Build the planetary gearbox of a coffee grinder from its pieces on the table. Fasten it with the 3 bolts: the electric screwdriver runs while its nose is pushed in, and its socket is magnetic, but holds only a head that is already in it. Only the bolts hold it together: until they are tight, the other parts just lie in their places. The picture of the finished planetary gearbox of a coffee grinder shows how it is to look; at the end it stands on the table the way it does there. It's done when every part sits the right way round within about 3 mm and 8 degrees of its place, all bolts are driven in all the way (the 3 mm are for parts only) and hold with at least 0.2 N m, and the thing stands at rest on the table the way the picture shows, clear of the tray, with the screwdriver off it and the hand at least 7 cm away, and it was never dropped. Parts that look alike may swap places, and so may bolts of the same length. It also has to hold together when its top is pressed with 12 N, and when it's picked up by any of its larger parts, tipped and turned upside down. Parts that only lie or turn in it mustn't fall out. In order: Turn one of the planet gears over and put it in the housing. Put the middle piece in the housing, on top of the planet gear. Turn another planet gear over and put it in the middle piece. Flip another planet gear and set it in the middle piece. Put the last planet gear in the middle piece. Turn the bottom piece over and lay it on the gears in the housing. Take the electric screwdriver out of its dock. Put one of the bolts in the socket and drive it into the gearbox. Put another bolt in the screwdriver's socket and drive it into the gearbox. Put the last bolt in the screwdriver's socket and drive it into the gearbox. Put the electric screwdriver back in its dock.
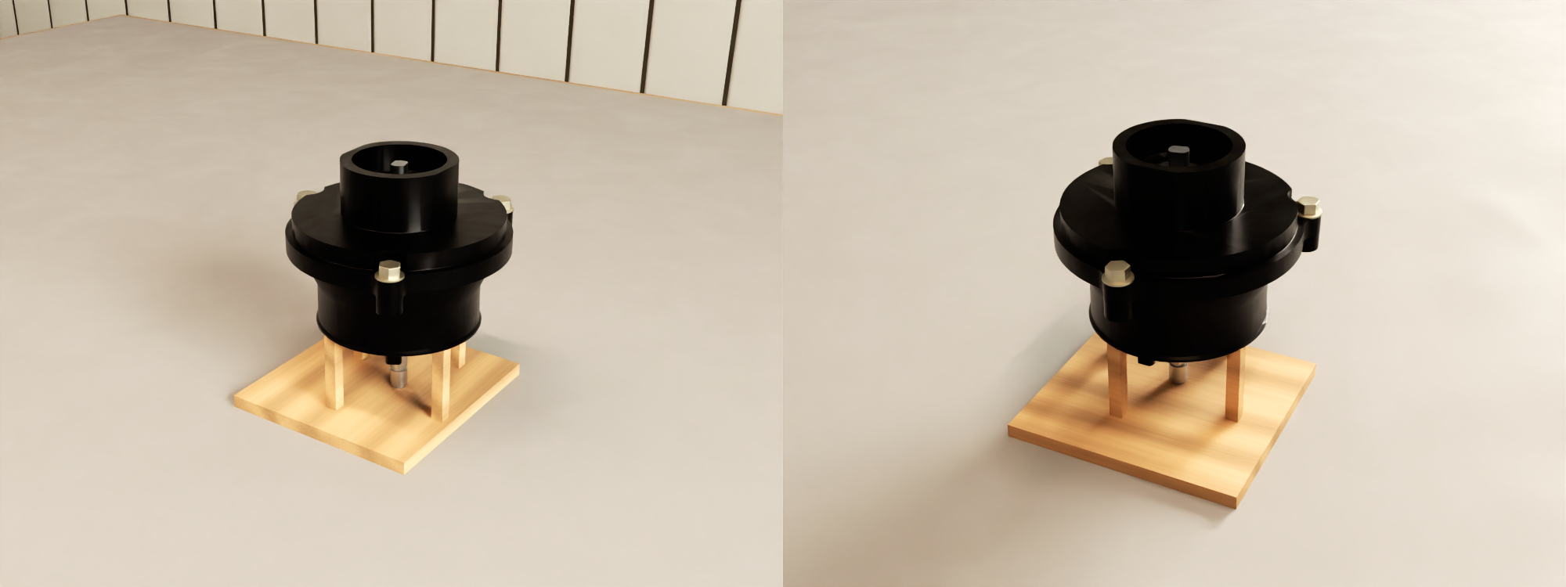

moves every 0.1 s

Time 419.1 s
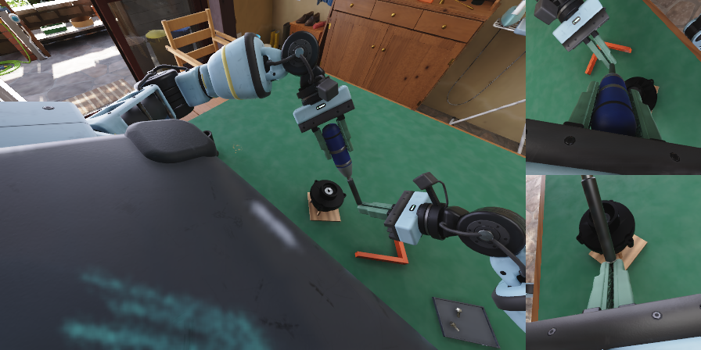C555 R564610303447569550569501572004e612573200 L543578320547571448414551492037e443560347 E545555

R499498501
R499497500
R498497501
R500500500
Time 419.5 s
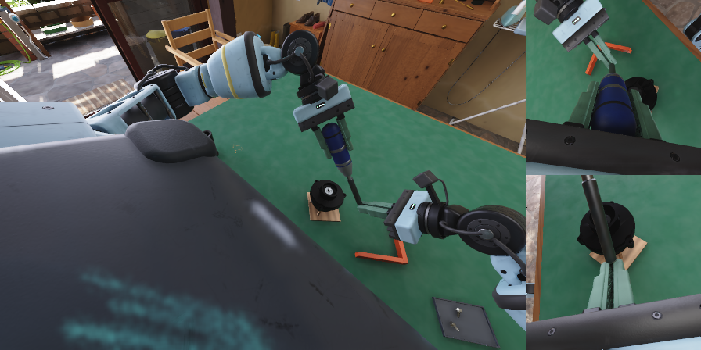C555 R563609303448569550569501572004e612572201 L543578320547571448414551492037e443560347 E545555

L500500500
hold
hold
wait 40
R500500500500500500515
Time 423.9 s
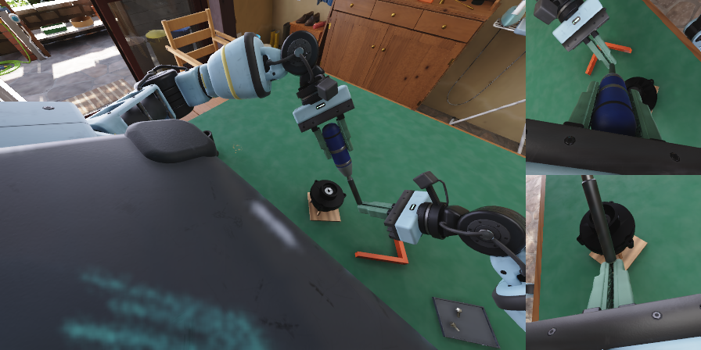C555 R564609303447569550569501572004e612573201 L543578320548571448415551492037e443560347 E545555

R500500500500500500510
hold
hold
hold
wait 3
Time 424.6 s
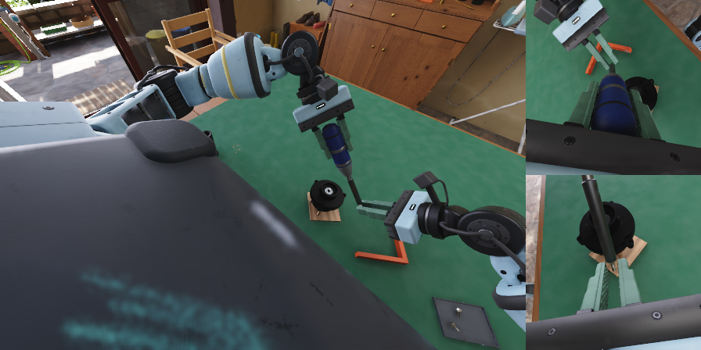C555 R564609303447569550569501572014e612573201 L543578320548571448415551492037e443560347 E545555

hold
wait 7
R501499499 L499498500
R502497498 L499497501
R504493496 L497494502500500500500
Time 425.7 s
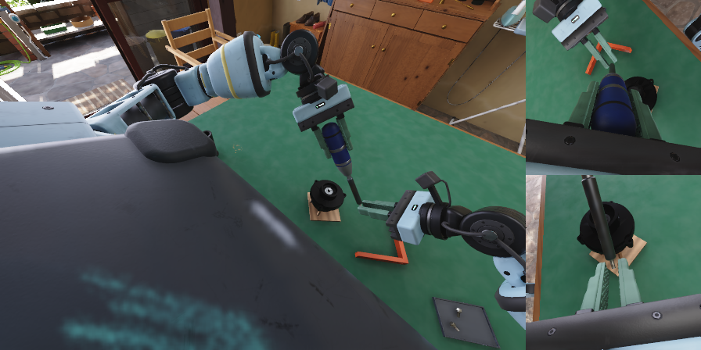C555 R564608302447569550569501572014e612572200 L543578320548571448415551492037e443560347 E545555

R505490495501500501486 L496492503500500501500
R503488500504500503500 L496490501502499503500
R499488507506500506500 L496489498504497507500
R492489517509500510500 L497489492507494511500
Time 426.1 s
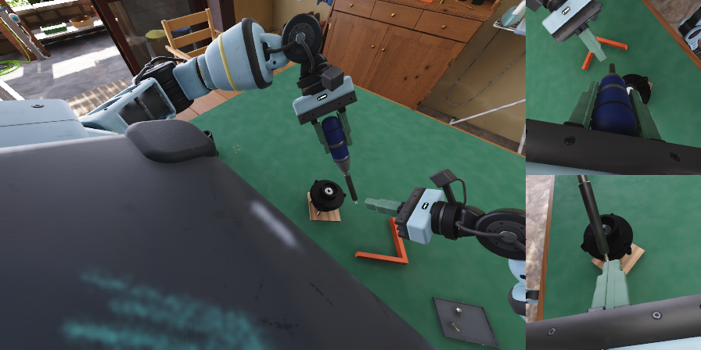C555 R565603304443562554569500572000e613572198 L541574320543577453411544491037e444557348 E545555

R486492526512500513500 L498488487509493515500
R482497529511500512500 L499488482511491519500
R482501528509500509500 L499487481513490520500
R483504523506501506500 L499488481514489519500
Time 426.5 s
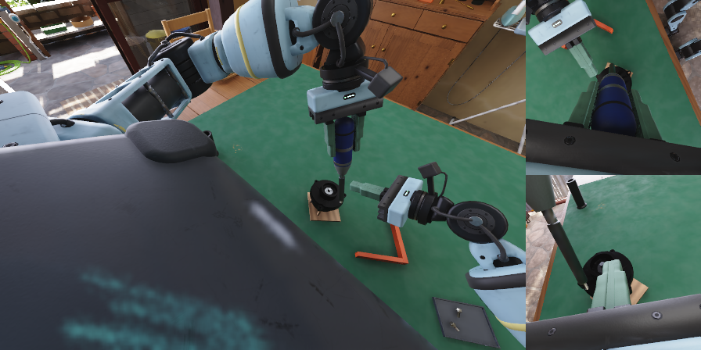C555 R557602316434543562569501572000e606582204 L541569313523594474403519484037e457547349 E545555

R485506518503501503500 L499489481514489518500
R488506512 L499493484513491515500
R492506508 L500498487510493511500e526477492
R496504504 L500505492506495507500e513481495
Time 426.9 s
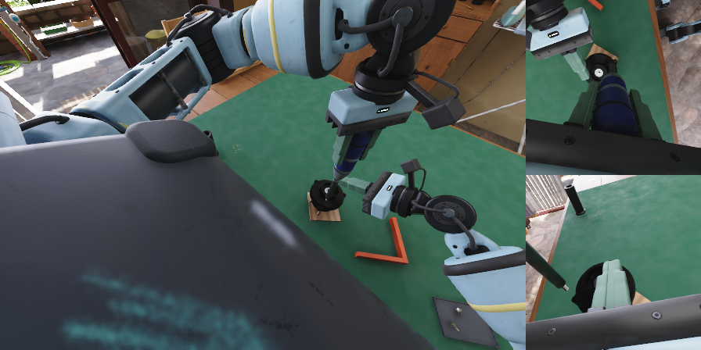C555 R552605321434541563569501572000e601585210 L541567306504600493404502473037e472536346 E545555

R498501501 L500510496503497504500
L499512498
L499511499
L500507500
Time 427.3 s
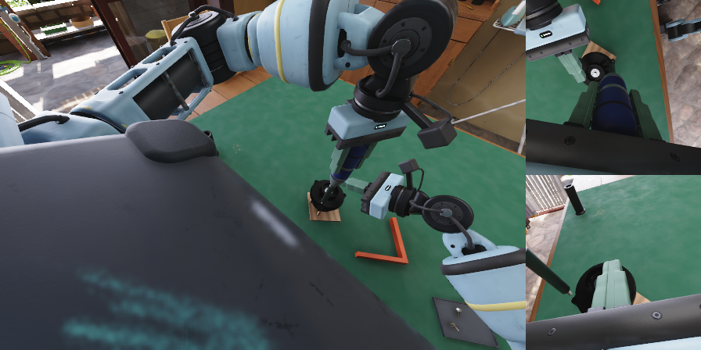C555 R552605321434541563569501572000e601585210 L541573305502600494404500471037e474535345 E545555

L500504500
L500502500
L500501501
hold
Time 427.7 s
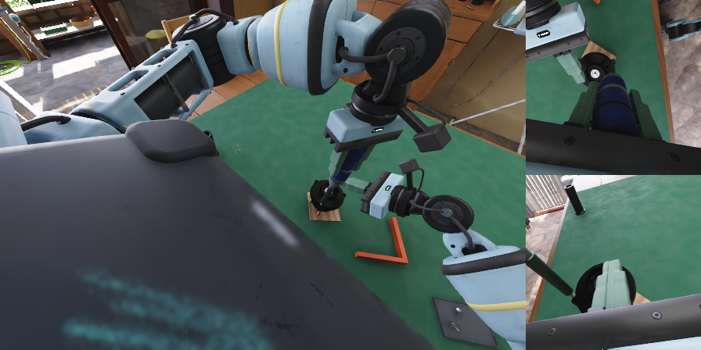C555 R552605321434541563569501572000e601585210 L541574306502600494404501471037e474537346 E545555

hold
hold
hold
hold
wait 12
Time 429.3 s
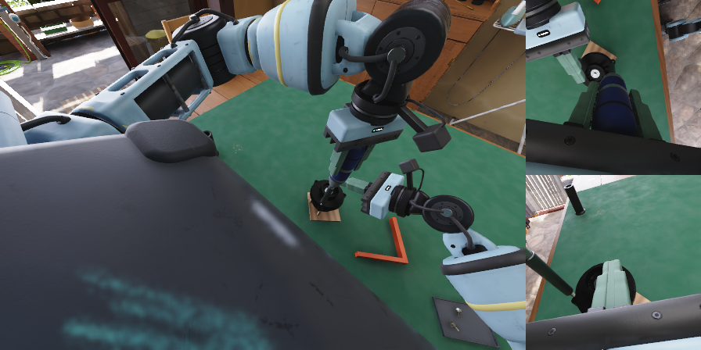C555 R552605321434541563569501572000e601585210 L541574306502600494404501471037e474537346 E545555

hold
hold
hold
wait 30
R500501500
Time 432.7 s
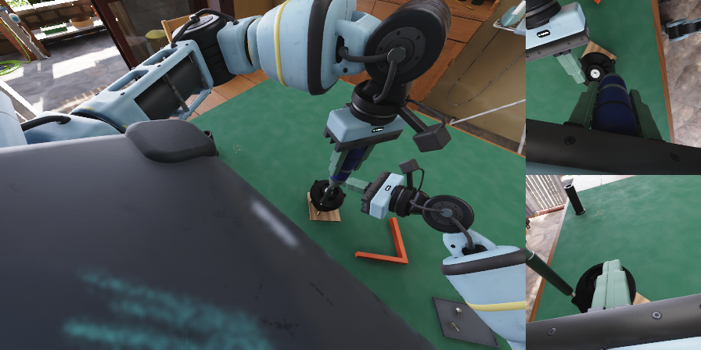C555 R552605321434541563569501572000e601585210 L541574306502600494404501471037e474537346 E545555

R499503500
R498505499
R498507499
R499507500
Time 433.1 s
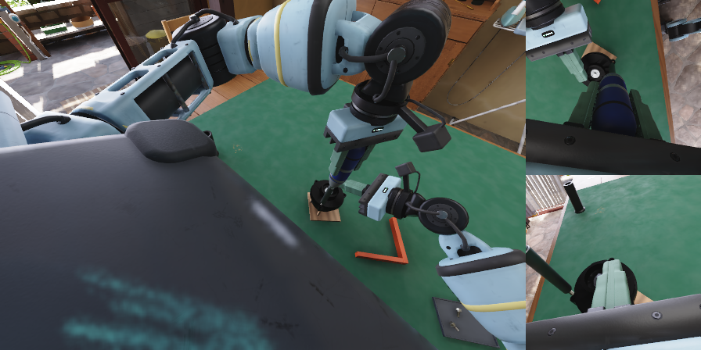C555 R552608321434541563569501572000e600586210 L541574306502600494404501471037e474537346 E545555

R499507500
R499506500
R500507500
R500509499
